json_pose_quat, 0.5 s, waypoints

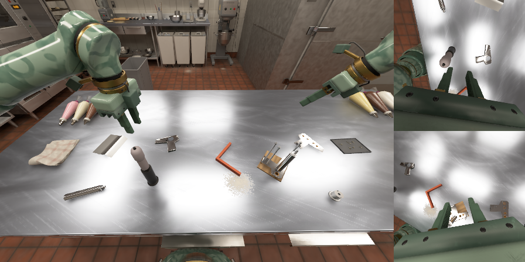R 566 -394 309, 34 32 -88, 60 -80 -5, 42. L 451 193 297, 1 -1 -100, 98 -21 1, 32. Base. Head 0 46. Camera 164 2 570, 69 0 -72, 0 -100 0
{"right": {"position": [0.566, -0.394, 0.309], "rotation": [0.101, -0.922, -0.302, -0.219], "gripper": 0.042}, "left": {"position": [0.451, 0.193, 0.297], "rotation": [0.004, 0.778, 0.628, 0.000], "gripper": 0.032}, "base": [0.000, 0.000, 0.000], "head": [0.000, 0.807]}

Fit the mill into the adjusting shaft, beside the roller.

{"right": {"position": [0.567, -0.396, 0.308], "rotation": [0.102, -0.922, -0.302, -0.218]}, "left": {"position": [0.452, 0.192, 0.297]}, "base": [0.000, 0.041, 0.000], "head": [-0.002, 0.808]}
